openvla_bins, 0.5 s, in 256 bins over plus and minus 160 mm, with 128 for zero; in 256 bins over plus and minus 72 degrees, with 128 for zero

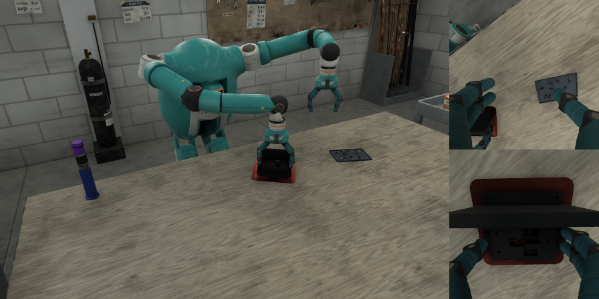R 197 49 1204, 3 88 47, 99 5 -16, 105, tips 0 -62 145, 12 61 147, -12 60 146. L 424 -178 1325, 3 88 47, 98 7 -19, 84, tips 0 51 145, 12 -50 147, -12 -50 147. Base. Camera 664, -3 -88 -47

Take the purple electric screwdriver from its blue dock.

128 119 123 128 128 128 214 128 128 128 128 128 128 128 128 128 128 128 128 128 128 128 170 128 128 128 128 128 128 128 128 128 128 128 128
